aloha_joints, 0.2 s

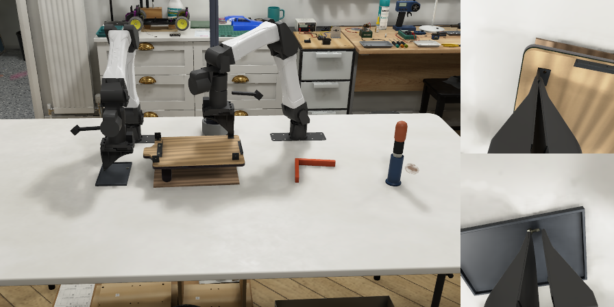R joints -3 -1 129 53 91 -93, 299 -360 22, -2 -2 -100, -100 0 2, 11. L joints 59 16 89 75 89 -29, 237 47 109, -1 -1 -100, 100 4 -1, 0. Camera 1876 -40 835, -90 5 -44, 5 100 0
[1.025, 0.281, 1.550, 1.306, 1.560, -0.510, 0.01, -0.051, -0.025, 2.260, 0.924, 1.595, -1.626, 0.14]

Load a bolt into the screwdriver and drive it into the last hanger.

[1.025, 0.281, 1.550, 1.306, 1.560, -0.510, 0.00, -0.050, -0.049, 2.260, 0.924, 1.595, -1.623, 0.17]
